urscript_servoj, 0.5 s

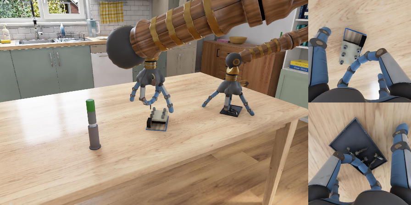R joints 71 73 -118 108 64 -69 -64, 550 -379 5, 0 0 -100, -34 94 0, 0, tips 0 -8 161, 132 0 169, 0 8 161, -131 0 169. L joints 22 69 -90 79 69 -86 -23, 740 35 107, 0 0 -100, -17 98 0, 0, tips 0 9 161, 116 0 177, 0 -10 161, -116 0 176. Torso joints 383. Base. Camera 19 726 524, 66 -65 -38, -70 -71 0
servoj([1.2321, 1.2752, -2.0680, 1.8763, 1.1113, -1.2115, -1.1154]) # right
rq_move(255) # right
set_thumb([0.000, -0.008, 0.161]) # right
set_index([0.132, 0.000, 0.169]) # right
set_middle([0.000, 0.008, 0.161]) # right
set_ring([-0.131, 0.000, 0.169]) # right
servoj([0.3910, 1.1985, -1.5752, 1.3785, 1.2038, -1.4943, -0.3942]) # left
rq_move(255) # left
set_thumb([0.000, 0.009, 0.161]) # left
set_index([0.116, 0.000, 0.177]) # left
set_middle([0.000, -0.010, 0.161]) # left
set_ring([-0.116, 0.000, 0.176]) # left
set_torso([0.383])
set_base([0.000, 0.000, 0.0000])

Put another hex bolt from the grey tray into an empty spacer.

servoj([1.2351, 1.3119, -2.0495, 1.9119, 1.1426, -1.2265, -1.1036]) # right
set_thumb([0.000, -0.007, 0.161]) # right
set_index([0.136, 0.000, 0.166]) # right
set_middle([0.000, 0.005, 0.159]) # right
set_ring([-0.127, 0.000, 0.171]) # right
servoj([0.3905, 1.1992, -1.5746, 1.3783, 1.2045, -1.4956, -0.3945]) # left
set_thumb([0.000, 0.006, 0.159]) # left
set_index([0.115, 0.000, 0.177]) # left
set_middle([0.000, -0.006, 0.158]) # left
set_ring([-0.116, 0.000, 0.177]) # left
set_base([0.000, 0.000, 0.0001])
